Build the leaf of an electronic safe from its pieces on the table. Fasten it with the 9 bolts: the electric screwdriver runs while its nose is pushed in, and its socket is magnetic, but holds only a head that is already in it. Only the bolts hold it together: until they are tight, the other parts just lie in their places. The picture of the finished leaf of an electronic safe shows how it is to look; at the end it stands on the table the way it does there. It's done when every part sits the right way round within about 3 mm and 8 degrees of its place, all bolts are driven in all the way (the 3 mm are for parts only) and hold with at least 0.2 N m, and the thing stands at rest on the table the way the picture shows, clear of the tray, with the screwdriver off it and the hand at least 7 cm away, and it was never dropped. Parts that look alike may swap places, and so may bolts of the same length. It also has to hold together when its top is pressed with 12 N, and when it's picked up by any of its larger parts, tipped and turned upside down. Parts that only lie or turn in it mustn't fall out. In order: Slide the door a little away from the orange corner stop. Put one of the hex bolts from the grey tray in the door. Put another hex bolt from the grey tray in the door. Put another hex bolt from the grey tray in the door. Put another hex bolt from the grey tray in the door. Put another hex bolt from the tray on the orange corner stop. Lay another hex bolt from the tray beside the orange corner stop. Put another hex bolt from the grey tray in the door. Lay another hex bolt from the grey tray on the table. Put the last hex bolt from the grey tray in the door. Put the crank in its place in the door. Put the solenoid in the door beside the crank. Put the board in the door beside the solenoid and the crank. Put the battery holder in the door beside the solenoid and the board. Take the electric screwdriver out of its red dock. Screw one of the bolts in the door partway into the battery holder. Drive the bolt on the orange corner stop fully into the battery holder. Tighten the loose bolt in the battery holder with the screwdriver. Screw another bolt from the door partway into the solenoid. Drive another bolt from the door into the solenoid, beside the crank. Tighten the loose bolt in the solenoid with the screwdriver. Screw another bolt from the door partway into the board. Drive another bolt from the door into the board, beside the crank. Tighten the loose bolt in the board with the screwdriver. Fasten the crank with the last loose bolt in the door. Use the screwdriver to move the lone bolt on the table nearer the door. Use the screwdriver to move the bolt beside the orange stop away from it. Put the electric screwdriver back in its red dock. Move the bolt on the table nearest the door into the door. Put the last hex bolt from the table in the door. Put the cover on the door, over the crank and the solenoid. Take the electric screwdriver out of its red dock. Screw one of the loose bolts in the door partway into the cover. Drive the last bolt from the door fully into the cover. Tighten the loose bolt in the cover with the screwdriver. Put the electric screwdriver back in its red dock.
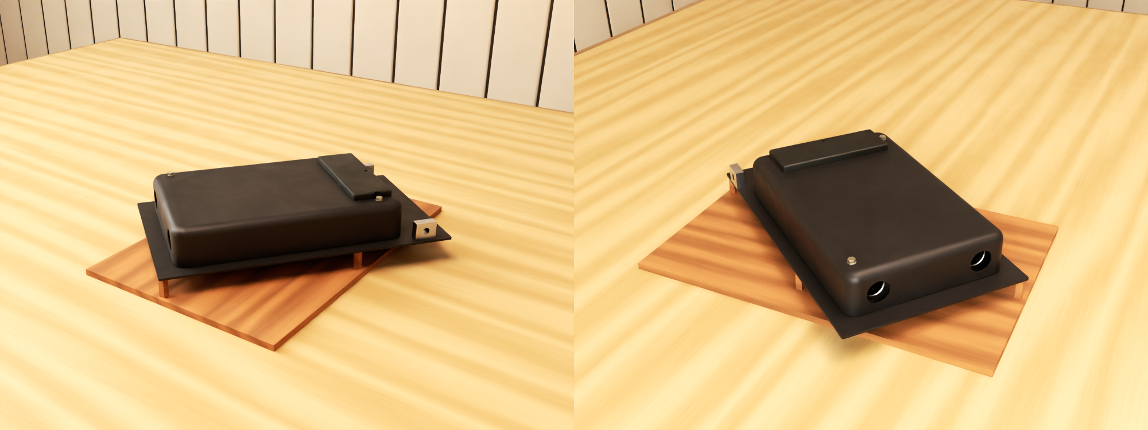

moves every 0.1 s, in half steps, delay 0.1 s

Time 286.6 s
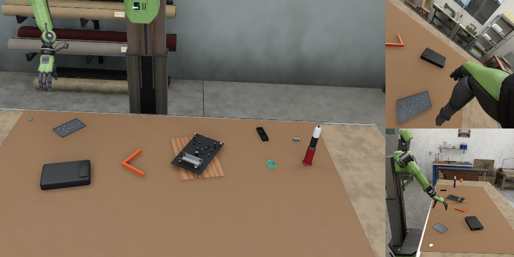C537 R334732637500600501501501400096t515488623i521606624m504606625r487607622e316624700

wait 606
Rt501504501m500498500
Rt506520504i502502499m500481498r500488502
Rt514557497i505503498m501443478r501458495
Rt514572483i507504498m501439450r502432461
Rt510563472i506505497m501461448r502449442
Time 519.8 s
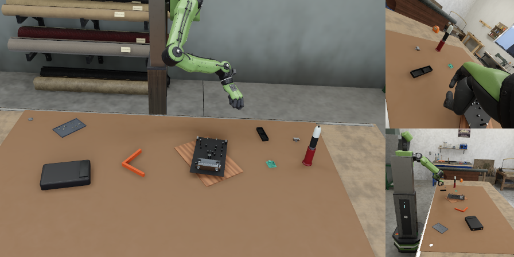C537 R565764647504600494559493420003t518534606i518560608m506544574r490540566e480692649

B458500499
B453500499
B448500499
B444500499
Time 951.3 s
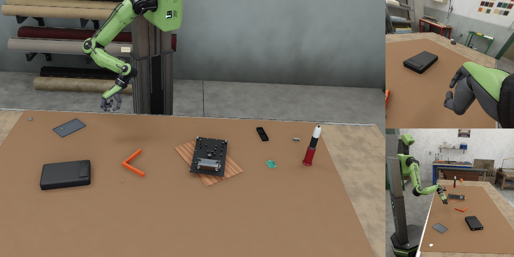C537 R411760620510594467406497465003t518534607i518560608m506543574r490540566e373710695

R526496490501492497500 B500500575
R525496492501494497500 B500500579
R521498494501494498500 B500500582
R518498498 B500500585
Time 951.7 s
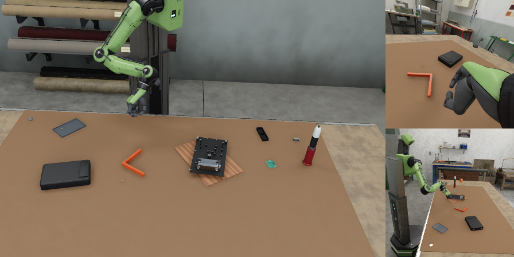C537 R452760612521594473421500439003t518534607i518560608m506543574r490540566e397713675

R512498500502496498500 B500500586
R510498501 B500500586
R506498500500498500500 B500500586
R502500500 B500500584
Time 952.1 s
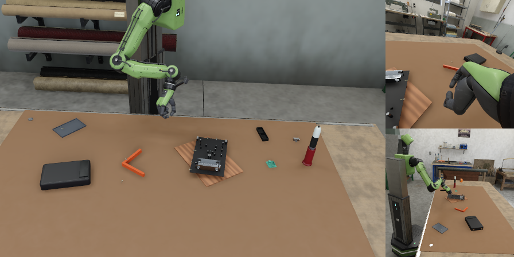C537 R490759615528594480440501420003t518534607i518560608m506543574r490540566e420715663

R496500500 B500500582
R492500501500502500500 B500500578
R488500499498504500500 B500500573
R485502496498504499500 B500500567
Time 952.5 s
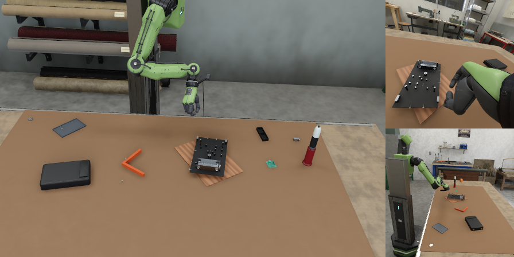C537 R517759624531594486456501410003t518534607i518560608m506543574r490540566e436714658

R481502493497506501500 B500500561
R478502491497506501500 B500500554
R476504491497508501500 B500500546
R474504489496508500500 B500500537
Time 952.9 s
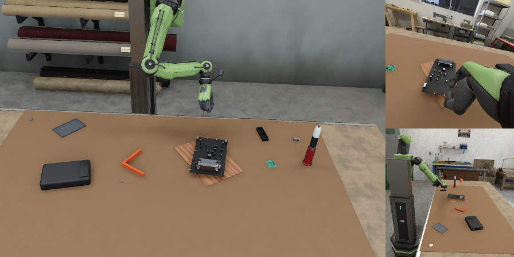C537 R536760635533594488469498405003t518534607i518560608m506543574r490540566e455712654

R471504487496508500500 B500500529
R468504484496508500500 B500500520
R468506483496510500500 B500500510
R468506483496510500500
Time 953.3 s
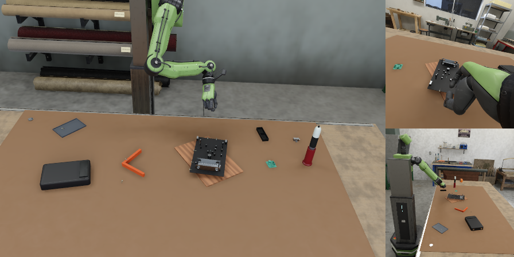C537 R538761637533593486470496405003t518534607i518560608m506543574r490540566e459709652

R469504485496508500500
R478502491497504501500
R489502495499502502500
R497502498499502502500
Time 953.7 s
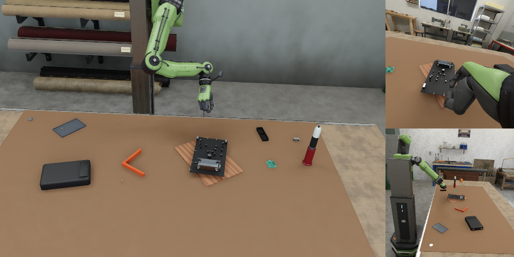C537 R533762634532593482466494406003t518534607i518560608m506543574r490540566e456705650

hold
hold
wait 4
B499500500
B495500500
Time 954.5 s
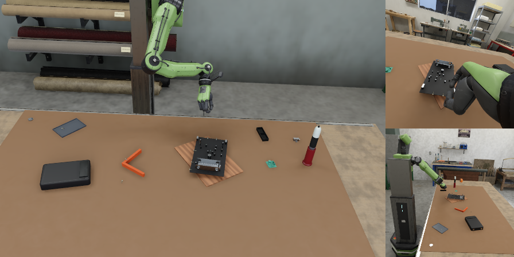C537 R532762634532593481465493407003t518534607i518560608m506543574r490540566e456705650

B489500500
B483500500
B477500500
B471500500
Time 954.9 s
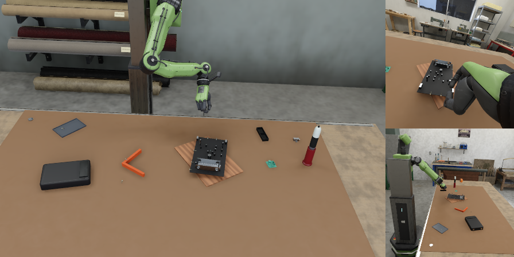C537 R529762634531593481465493407003t518534607i518560608m506543574r490540566e452705650

B465500500
B460500500
B454500500
B449500499
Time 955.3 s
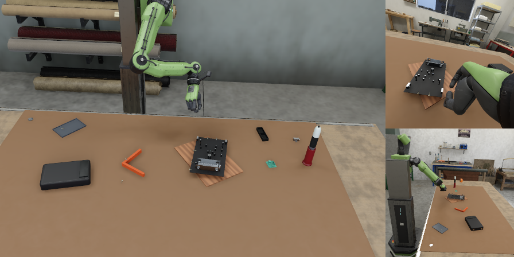C537 R515762634531593481465493407003t518534607i518560608m506543574r490540566e439705650

B444500499
B440500499
B436500500
B434500500
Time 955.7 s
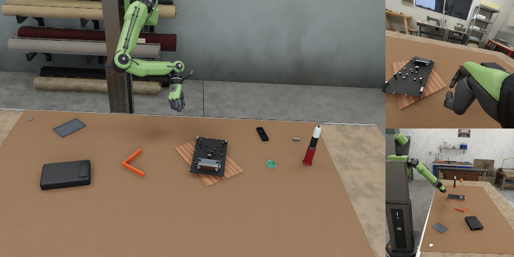C537 R492762634531593481465493407003t518534607i518560608m506543574r490540566e416705650

B430500500
B428500500
B425500499
B424500499
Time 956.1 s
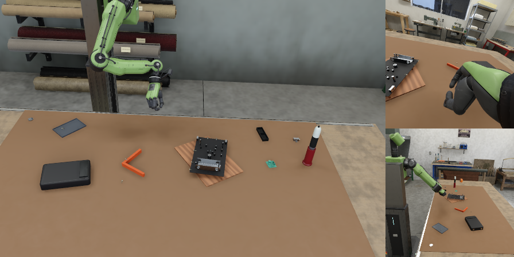C537 R464762634532593481465493407003t518534607i518560608m506543574r490540566e387705650

R498500499 B422500499
R500500500 B422500500
B422500500
B423500500
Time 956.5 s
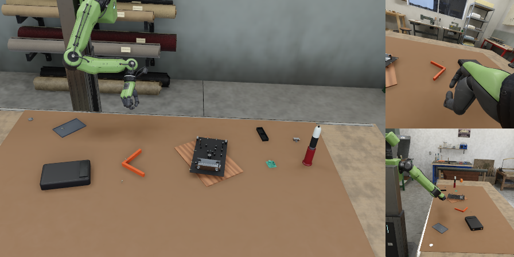C537 R431762634532593481464493407003t518534607i518560608m506543574r490540566e355705650

B424500499
R500500500 B424500499
B426500499
B430500500
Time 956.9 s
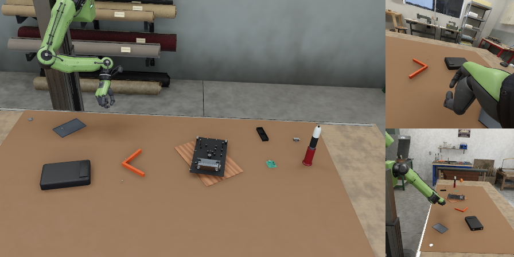C537 R399762634532593481464493407003t518534607i518560608m506543574r490540566e323705651

B433500500
R503500502 B436500500
B439500500
B444500500
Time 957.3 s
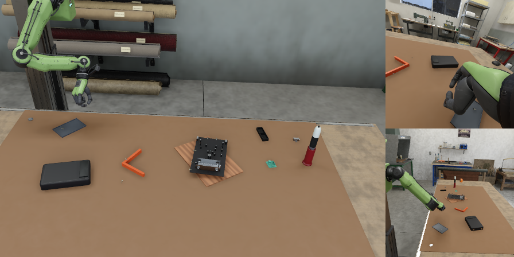C537 R371762635532593481464493407003t518534607i518560608m506543574r490540566e295705651

B448500499
B453500499
B458500500
B464500500
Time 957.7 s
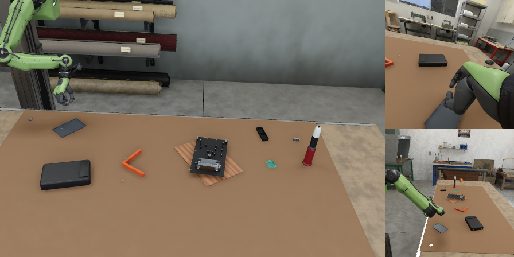C537 R349762635532593481464493407003t518534607i518560608m506543574r490540566e273705651

B470500500
B475500500
B481500500
B488500500
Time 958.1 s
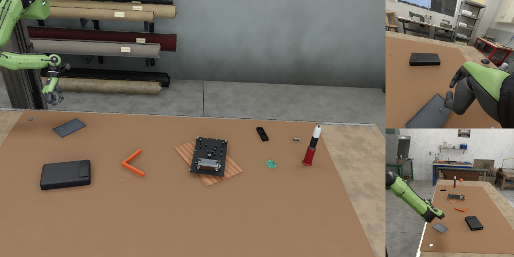C537 R336762635532593481464493407003t518534607i518560608m506543574r490540566e260705651

B494500500
hold
hold
hold
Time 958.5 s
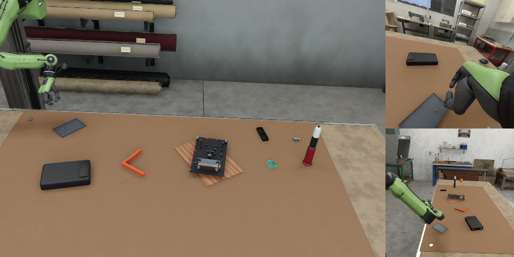C537 R332762635532593481464493407003t518534607i518560608m506543574r490540566e256705651

hold
hold
hold
hold
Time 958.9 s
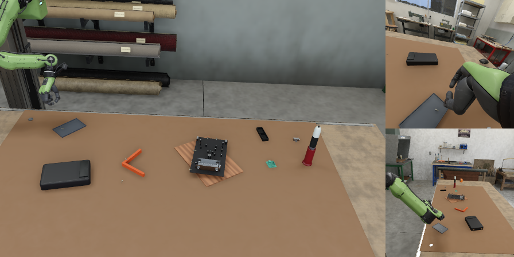C537 R332762635532593481464493407003t518534607i518560608m506543574r490540566e256705651

hold
hold
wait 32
R500508500
R500524500e500524500
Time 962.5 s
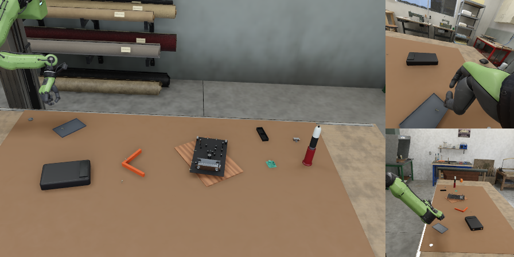C537 R332762635532593481464493407003t518534607i518560608m506543574r490540566e256705651

R500542500e501544498
R499554502e501558498
R501554503e501560498
R501548503e502554497
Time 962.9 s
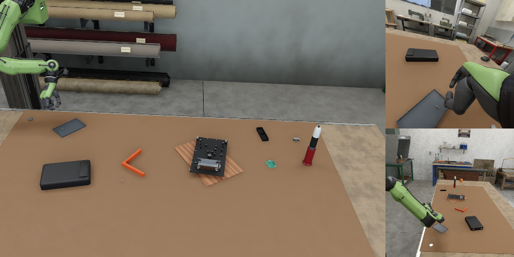C537 R332772635531593482464494407003t518534607i518560608m506543574r490540566e256715652

R502536501e500542496
R500518500
hold
hold
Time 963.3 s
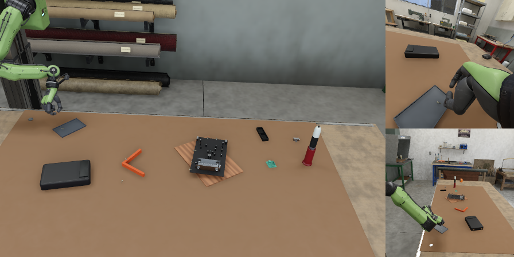C537 R332777635531593481464493407003t518534607i518560608m506543574r490540566e256721651

R499500502
hold
hold
hold
R500510500
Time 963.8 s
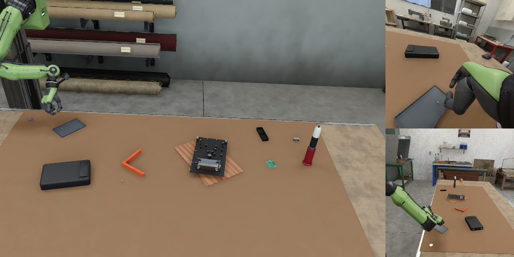C537 R332777635531593481464493407003t518534607i518560608m506543574r490540566e256720651

R500526500e500528500
R500544500e500544500
R502552501e500554500
R502554501e500556500
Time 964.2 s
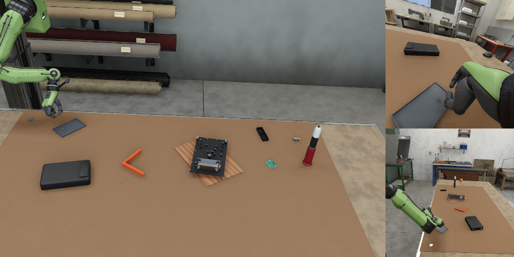C537 R332783635531593481464493407003t518534607i518560608m506543574r490540566e256725651

R501548503e501550498
R499534502e501538498
hold
hold
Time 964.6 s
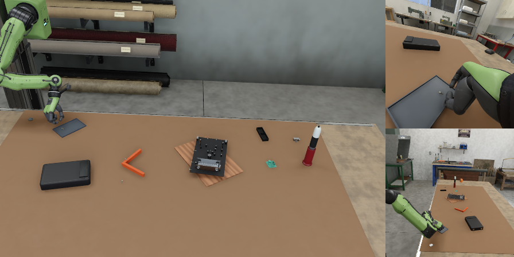C537 R332792635531593481464493407003t518534607i518560608m506543574r490540566e256735652

hold
R500502500
hold
hold
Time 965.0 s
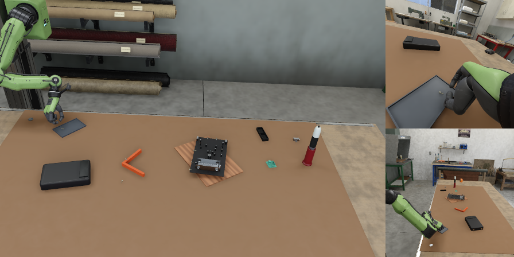C537 R332792635531593481464493407003t518534607i518560608m506543574r490540566e256735651

hold
R498498496498498499500
R497498493497498501500
hold
hold
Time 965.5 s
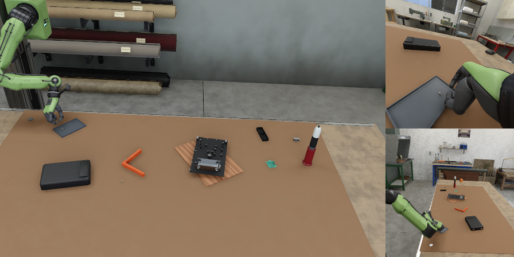C537 R332792634532593481465492407003t518534607i518560608m506543574r490540566e256734651

R500498500
hold
hold
R500500500500498500500
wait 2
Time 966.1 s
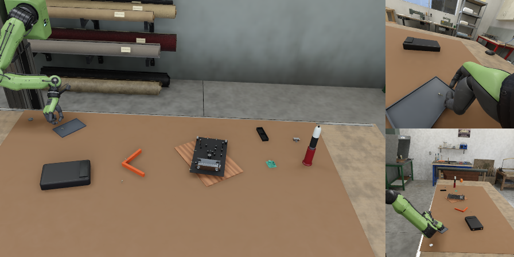C537 R332792634532593480465492407003t518534607i518560608m506543574r490540566e256734650

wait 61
R500500500
R507508497
R514516492503500499500
R520520491504500500500
R519522493504500500500
